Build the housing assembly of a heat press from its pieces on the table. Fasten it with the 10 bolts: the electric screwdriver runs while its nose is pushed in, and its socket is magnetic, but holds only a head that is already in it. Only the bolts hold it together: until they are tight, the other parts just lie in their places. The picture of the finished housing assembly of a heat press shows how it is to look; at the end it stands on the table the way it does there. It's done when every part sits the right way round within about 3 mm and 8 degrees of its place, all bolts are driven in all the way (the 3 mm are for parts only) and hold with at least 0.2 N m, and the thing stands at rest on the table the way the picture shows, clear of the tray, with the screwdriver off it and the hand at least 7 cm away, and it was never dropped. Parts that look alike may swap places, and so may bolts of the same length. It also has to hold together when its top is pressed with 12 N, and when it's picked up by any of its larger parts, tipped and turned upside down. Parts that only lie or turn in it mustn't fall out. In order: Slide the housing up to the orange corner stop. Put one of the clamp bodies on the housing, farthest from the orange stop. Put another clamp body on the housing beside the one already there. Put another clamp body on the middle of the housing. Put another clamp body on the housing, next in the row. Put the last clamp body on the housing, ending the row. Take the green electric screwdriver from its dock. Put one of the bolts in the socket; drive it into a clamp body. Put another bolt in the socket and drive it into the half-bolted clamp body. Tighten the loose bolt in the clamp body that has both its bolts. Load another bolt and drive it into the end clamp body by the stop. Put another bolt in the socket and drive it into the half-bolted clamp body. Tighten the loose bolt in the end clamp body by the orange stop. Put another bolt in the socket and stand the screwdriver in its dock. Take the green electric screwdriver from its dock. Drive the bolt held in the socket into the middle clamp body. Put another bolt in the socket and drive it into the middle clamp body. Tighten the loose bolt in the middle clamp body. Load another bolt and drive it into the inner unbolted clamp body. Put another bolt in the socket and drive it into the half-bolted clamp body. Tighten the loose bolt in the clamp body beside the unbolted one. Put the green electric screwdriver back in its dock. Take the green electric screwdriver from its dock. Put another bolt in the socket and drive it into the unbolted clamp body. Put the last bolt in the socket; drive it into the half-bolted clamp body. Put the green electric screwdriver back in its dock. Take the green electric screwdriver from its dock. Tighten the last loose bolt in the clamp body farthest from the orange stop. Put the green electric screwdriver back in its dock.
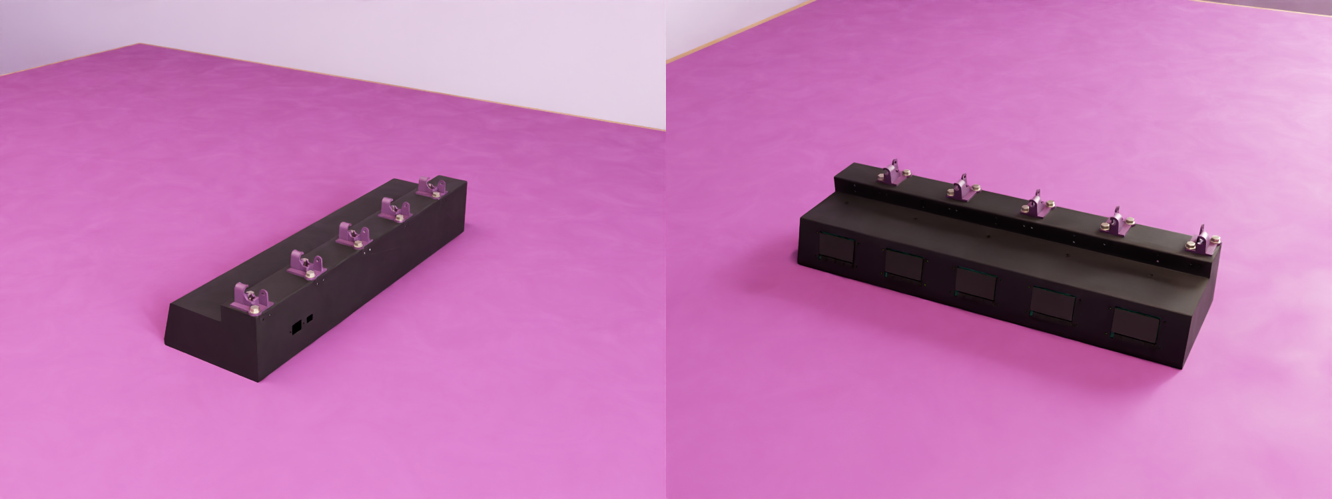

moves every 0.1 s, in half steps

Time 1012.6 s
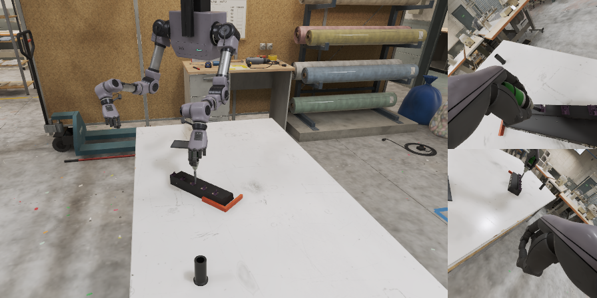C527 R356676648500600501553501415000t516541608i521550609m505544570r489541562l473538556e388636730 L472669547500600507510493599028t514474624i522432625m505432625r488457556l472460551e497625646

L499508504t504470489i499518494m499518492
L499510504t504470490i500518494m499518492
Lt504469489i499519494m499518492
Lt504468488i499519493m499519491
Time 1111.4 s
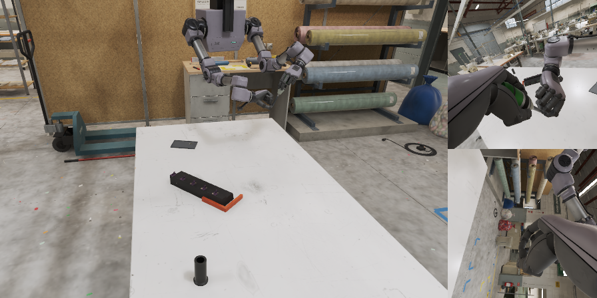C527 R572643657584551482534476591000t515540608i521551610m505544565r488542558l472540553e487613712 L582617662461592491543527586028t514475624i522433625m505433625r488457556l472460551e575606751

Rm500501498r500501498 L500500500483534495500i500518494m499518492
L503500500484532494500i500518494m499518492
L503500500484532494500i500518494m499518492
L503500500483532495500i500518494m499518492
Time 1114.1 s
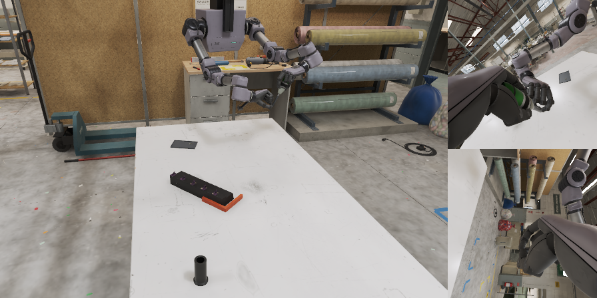C527 R572643657584551482534476591000t515540608i521550610m505545563r488543556l472540551e487613712 L583616662464592487585538535028t515475624i522433625m505433625r488457556l472460551e584588744

Rt501505498i500496497 Li500518494m499518492
Rt501504498m500500501r500499501l500500501 Li500518494m499518492
Rm500499502 Li500518494m499518492
Rr500499502l500499502 L501496499i500518494m499518492
Rm500499502 Li500518494m499518492
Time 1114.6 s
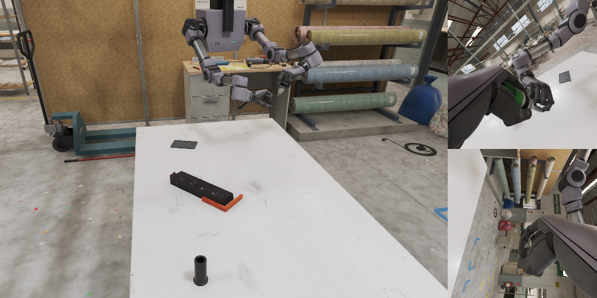C527 R572643657584551482534476591000t514540608i521551610m505544565r488542558l472539553e487613712 L583616662464592487585538535028t515475624i522433625m505433625r488457556l472460551e584588744

Li500518494m499518492
Li500518494m499518492
Li500518494m499518492
Li500518494m499518492
L500498500i500518494m499518492
L499500499i500518494m499518492
Li500518494m499518492
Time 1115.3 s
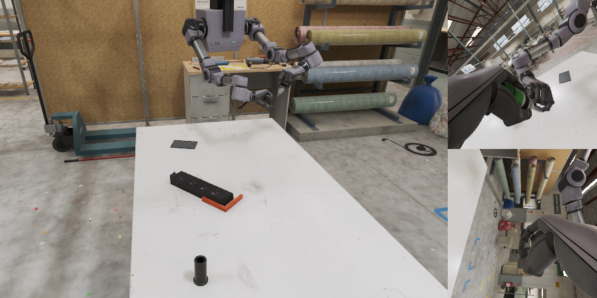C527 R572643657584551482534476591000t514540608i521551610m505544566r488542558l473539553e487613712 L583617662464592487585538535028t515475624i522433625m505433625r488457556l472460551e584588744

L497498497i500518494m499518492
Li500518494m499518492
Rt502504499 L500498497501498501500i500518494m499517492
L501500496501496501500i500518494m499517492
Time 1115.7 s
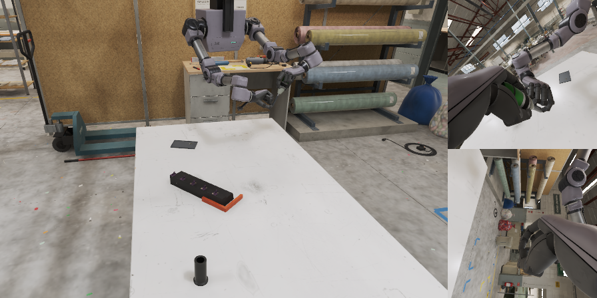C527 R572643657584551482534476591000t514540608i521550609m505544566r488542558l473539553e487613712 L583617662464592487585538536028t515475624i522433625m505433625r488457556l472460551e584588744

L503500497501496501500i500518494m499517492
Rt502504498 L500500500501494501500i500518494m499518492
L500500503503492500500i500518494m499518492
L499500504504492501500i500518494m499518492
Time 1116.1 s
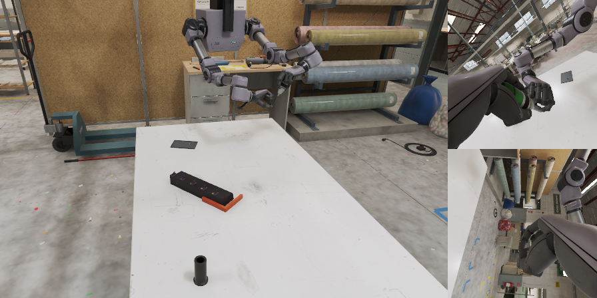C527 R572643657584551482534476591000t515540608i521551610m505544566r488542558l473539553e487613712 L583617662464593488583538541028t515475624i522433625m505432625r488457556l472460551e583590744

L499500501503492503500i500518494m499518492
L499500499503490503500i500518494m499518492
L498500496506488503500i500518494m499518492
L498500496506486503500i500518494m499518492
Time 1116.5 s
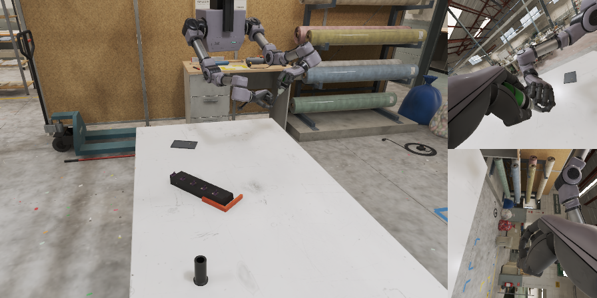C527 R572643657584551482534476591000t515540608i521551609m505544566r488542558l473539553e487613712 L582617662464592488579538548028t514475624i522433625m505433625r488457556l472460551e582593746

L498500496507482504500i500518494m499518492
L499502499510478504500i500518494m499517492
L499500499512474505500i500518494m499517492
L499500499513470506500i500518494m499518492
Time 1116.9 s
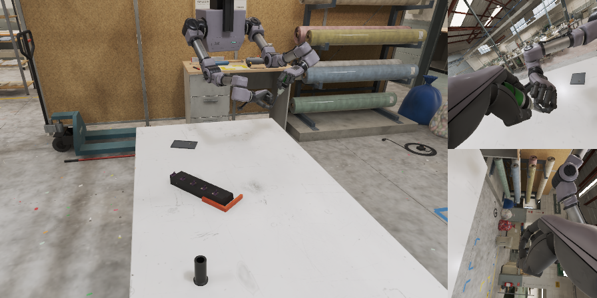C527 R572643657584551482534476591000t516539608i521550609m505544566r488542558l473539553e487613712 L582617662463592489570535563028t514475624i522433625m505433625r488457556l472460551e580598748

L499500499513468506500i500518494m499518492
L500502497515468508500i500518494m499518492
L500502497516466506500i500518494
Ri500497498 L500500497516466506500i500518494
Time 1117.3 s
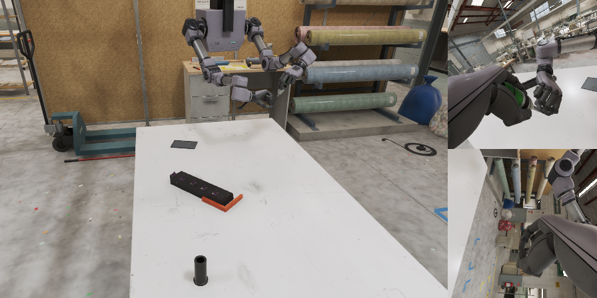C527 R572643657584551482534476591000t516539608i521550609m505544566r488542558l473539553e487613712 L582617662461592490550530581028t514475624i522433625m505433625r488457556l472460551e577604750

Rt500505498 L499500499513466506500i500518494
L499500499513466506500i500518494m499518492
L499500499516466506500i500517494m499517492
L499500499516468506500i500517494m499517492
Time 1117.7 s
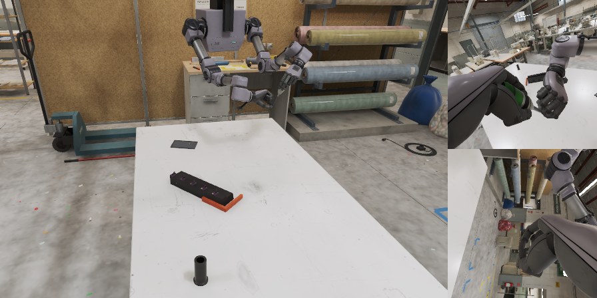C527 R572643657584551482534476591000t516539609i521550610m505544566r488542558l473539553e487613712 L582617662459591491527522594028t514475624i522433625m505432625r488457556l472460551e571608752

L500500497513470506500i500517494m499518492
L500500497512472505500i500518494m499518492
L500500497512474505500i500518494m499518492
L500500497509480502500i500518494m499518492
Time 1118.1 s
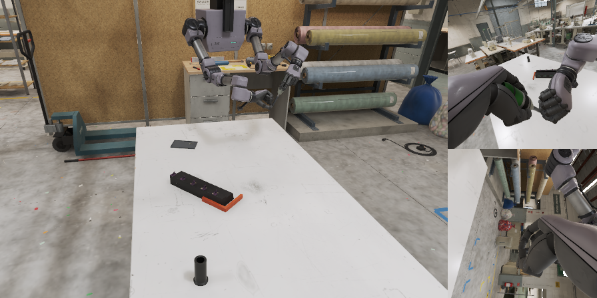C527 R572643657584551482534476591000t516539609i521550610m505544566r488542558l473539553e487613712 L582617661457590491506513599028t514475624i522433625m505433625r488457556l472460551e567610752

Li500518494m499518492
L499500499500498500500i500518494m499518492
Li500518494m499518492
Li500517494m499518492
Li500517494m499518492
Li500517494m499518492
Li500518494m499518492
L500498500i500518494m499518492
L503498500i500518494m499518492
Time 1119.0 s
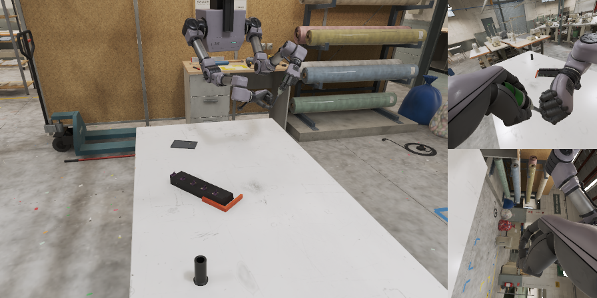C527 R572643657584551482534476591000t516539609i521551610m505544566r488542558l473539553e487613712 L582617661457590491502511599028t514475624i522433625m505432625r488457556l472460551e566610752

L503496500t505467488i500518494m499518492
L503496500i500518494m499518492
L501496499i500518494m499518492
L501496499i500518494m499518492
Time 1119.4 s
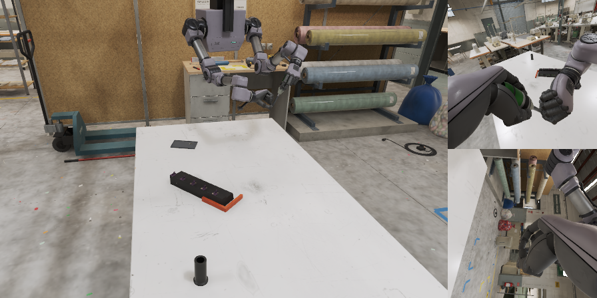C527 R572643657584551482534476591000t515540608i521551610m505544566r488542558l473539553e487613712 L583616662457590491502511599028t514475624i522433625m505433625r488457556l472460551e566610752

Li500518494m499518492
Li500518494m499518492
Li500518494m499518492
Li500518494m499518492
Li500518494m499518492
Li500518494m499518492
L501496499i500517494m499518492
Li500517494m499518492
L499498499i500518494m499518492
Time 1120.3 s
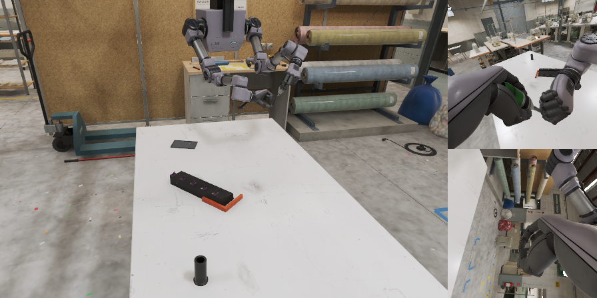C527 R572643657584551482534476591000t514540608i521551610m505544566r488542558l473539553e487613712 L583616661457590491502511599028t514475624i522433625m505433625r488457556l472460551e566610752

L497498497i500518494m499518492
L500498497i500518494m499518492
L503498497i500518494m499518492
Ri500496497 L503500500497502500500i500518494m499518492
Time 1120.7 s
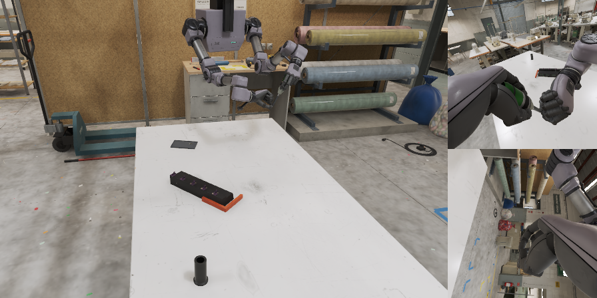C527 R572643657584551482534476591000t514540608i521551610m505544566r488542558l473539553e487613712 L583616661457590491502511599028t514475624i522433625m505433625r488457556l472460551e566610751

Rt502506497m500501499l500500499 L501500501i500518494m499518492
Ri500495497m500501498r500500499l500501499 L500498503497504500500i500518494m499518492
Rr500501498l500501498 L499496501496504499500i500518494m499518492
Rm500500498 L497496500496506499500i500518494m499518492
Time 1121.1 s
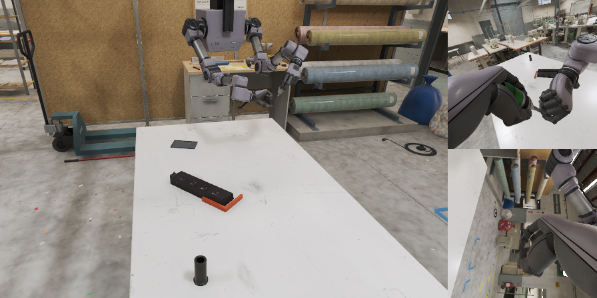C527 R572643657584551482534476591000t515540608i521551610m505545564r488543557l472540552e487613712 L582616662458590491505513599028t514475624i522433625m505433625r488457556l472460551e567610752

Rt502505498i500496497m500500499 L496496499496508499500i500518494m499518492
L497498497496508499500i500518494m499518492
Rt502504498m500500501r500499501l500500501 L500498497496508499500i500517494m499518492
Rt501504498m500500502r500499502 L501500499496510499500i500517494m499518492
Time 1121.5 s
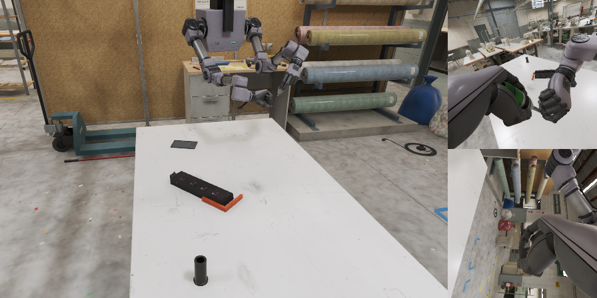C527 R572643657584551482534476591000t515540608i521550610m505545564r488542557l472540552e487613712 L582616662458590491512515598028t514475624i522433625m505433625r488457556l472460551e568609752

Rl500499502 L500500500493512499500i500517494m499518492
L501500501491516498500i500518494m499518492
Rt502505498 L501502501490520496500i500518494m499518492
Rm500500499r500500499l500500499 L500502500487526496500i500518494m499518492
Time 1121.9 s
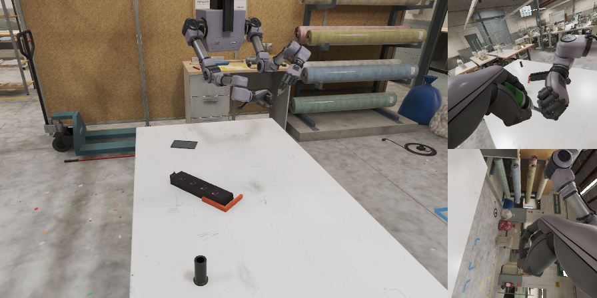C527 R572643657584551482534476591000t515540608i521550609m505545565r488542558l473539553e487613712 L582617662459591491526521594028t514475624i522433625m505433625r488457556l472460551e571609752

Rt502506498i500495497l500501498 L500500500486528495500i500518494m499518492
Rt501506497m500500498r500501498 L500500500486530495500i500518494m499518492
L500500500484532494500i500518494m499518492
L501500499483534495500i500518494m499518492
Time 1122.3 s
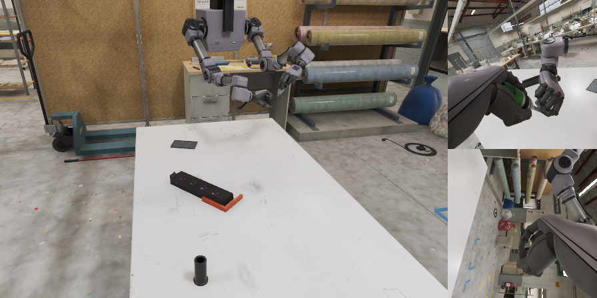C527 R572643657584551482534476591000t515540608i521550610m505545563r488543556l472540551e487613712 L582617662461592490548529583028t515475624i522433625m505433625r488457556l472460551e575606751

L501500499484532497500i500518494m499518492
L500500500486532495500i500518494m499518492
L499500501484534494500i500518494m499518492
L500500500484534494500i500518494m499518492
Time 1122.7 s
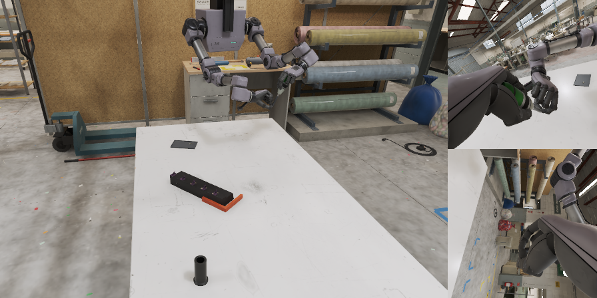C527 R572643657584551482534476591000t515540608i521550610m505545563r488543556l472540551e487613712 L582617662463592489568535564028t515475624i522433625m505433625r488457556l472460551e580600749

L500500500484532494500i500518494m499518492
Rt501504498i500497497m500500501 L499498499486530495500i500518494m499518492
Rm500500502r500499501l500500501 L499500499486528495500i500518494m499518492
Rt501505498i500496497 L500500500486528495500i500518494m499518492
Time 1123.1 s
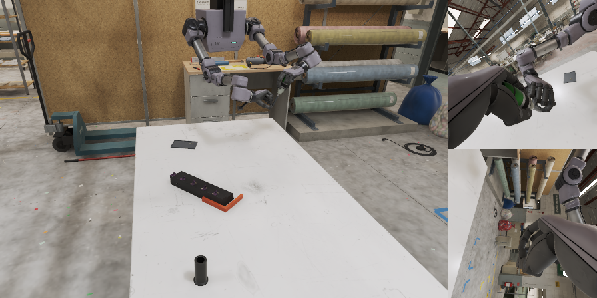C527 R572643657584551482534476591000t516539608i521551609m505545565r488542557l472540552e487613712 L582617662464592487582538543028t515475624i522433625m505433625r488457556l472460551e582592745

L500500500490522496500i500518494m499518492
Rm500500499 Li500518494m499518492
Rt500506497i499495497l500500499 L499500499499502499500i500518494m499518492
Rm500500498r500501499 Li500518494m499518492
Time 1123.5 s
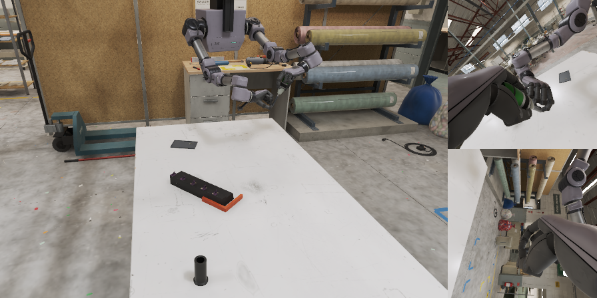C527 R572643657584551482534476591000t516539608i521551610m505545564r488542557l472540552e487613712 L582617662464593487585538536028t515475624i522433625m505433625r488457556l472460551e583588744

Li500518494m499518492
Li500518494m499518492
Li500518494m499518492
Li500518494m499518492
Rt500505498i500496497 Li500518494m499518492
Rt500504498i500497498 Li500518495m499518492
Ri500498498m500500501r500499501l500500501 Li500518495m499518492
Rt500503499m500500502r500499502 Li500518494m499518492
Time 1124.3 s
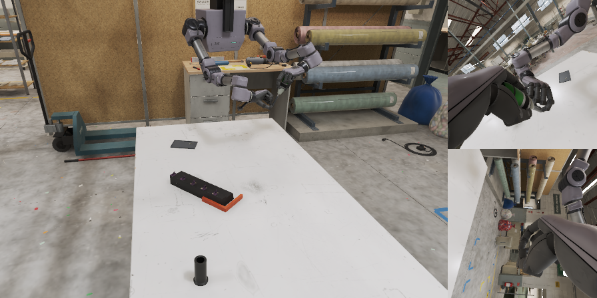C527 R572643657584551482534476591000t516539608i521551610m505545563r488543556l472540551e487613712 L582617662464593487585538536028t515475624i522433625m505433625r488457556l472460551e583588744

R500500500i500498499m500499503r500499503l500499502 Li500517494m499517492
R499504499m500499503l500499502 Lt503469489i500517495m499517493
R499508499i500499499m500499503r500499502l500499502 Li500516495m499516493
R497510497t500502499r500499502l500499502 Li500516495m499516493
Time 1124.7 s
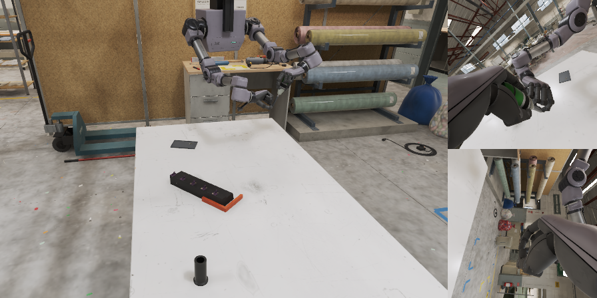C527 R572644657584551482534476591000t515540608i521551610m505544567r488542559l473539554e487613712 L582617662465593487585538536028t515475624i522433625m505433625r488457556l472460551e583588744

R494516497m500500502 L501496499i500516495m499516493
R490522496 L501494499t503470490i500516495m499516493
R487526494m500500502r500500501l500500501 Li500516495m499516493
R485528492r500500501 Li500516495m499516493
